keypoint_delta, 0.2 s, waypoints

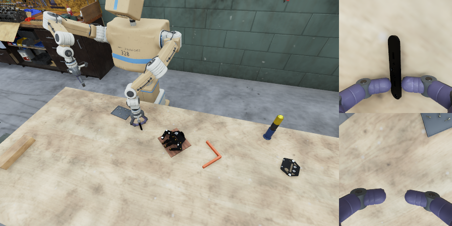R -619 663 898, 0 100 0, 61 0 -79, 21, tips 0 -19 130, 0 19 131. L -253 915 736, -1 100 0, -94 -1 -35, 11, tips 0 15 128, 0 -13 128. Base. Camera 916, -3 73 68, 100 5 0

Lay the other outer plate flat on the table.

R500500500497500504503500496t500500500i500501500 L500500499506500504494500500t500497500i500504499 B500500500
